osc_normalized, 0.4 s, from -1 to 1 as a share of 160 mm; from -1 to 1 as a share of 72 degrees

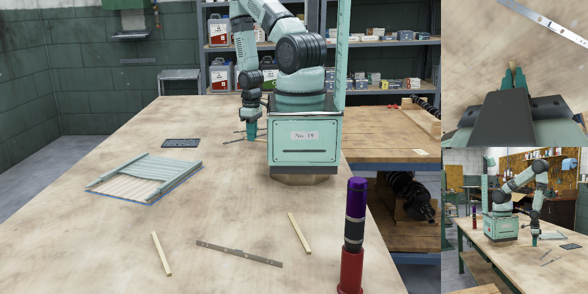R 164 -252 804, 0 0 -100, -38 -92 0, 9. Camera 81 1213 1284, 13 -93 -33, -99 -12 -5

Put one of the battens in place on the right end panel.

[0.532, 0.147, 0.021, 0.000, 0.000, 0.000, 0.87]
